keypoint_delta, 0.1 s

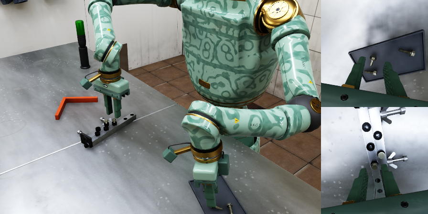R -153 542 876, 0 100 0, -81 0 59, 26. L 124 570 543, 17 98 -5, 28 0 96, 34. Base. Camera 613, 0 51 86, 100 0 0

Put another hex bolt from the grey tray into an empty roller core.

R500505501490499506509499492 L498505500498499486505499513 B500500500
